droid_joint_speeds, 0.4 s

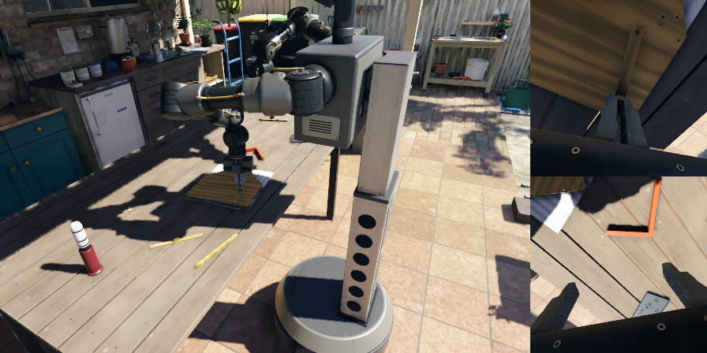R joints 110 34 -120 117 -67 6 -70, 469 -252 236, 0 -1 -100, 87 -50 0, 110. L joints 86 16 -121 119 -63 -18 -60, 378 141 80, 0 0 -100, -93 -36 0, 7. Torso joints 790. Base. Camera -248 1042 767, 42 -75 -51, -88 -47 -4

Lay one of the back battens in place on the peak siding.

[0.01, 0.00, 0.00, 0.00, 0.00, 0.01, 0.00, 0.00, -0.08, -0.22, -0.06, -0.19, 0.08, 0.00, -0.43, 1.00, -0.004, 0.000, 0.000, 0.000]
